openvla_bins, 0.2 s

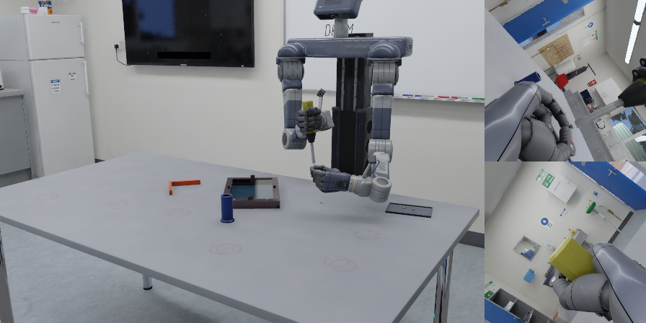R 242 -149 1641, 24 9 -97, -97 1 -24, 0, tips 36 64 102, 20 35 71, 6 34 71, -8 29 68, -21 28 66. L 246 20 1736, -63 -38 68, 77 -16 62, 0, tips 18 -39 106, 19 -51 108, 6 -45 63, -10 -43 56, -22 -42 51. Base. Camera 602, -2 -97 -24

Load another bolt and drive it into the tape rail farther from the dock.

128 128 128 128 128 128 0 128 128 128 128 128 128 128 128 128 128 128 128 128 128 128 128 127 128 128 128 128 0 128 127 127 128 128 128 128 128 128 128 128 128 128 128 128 128 128 128
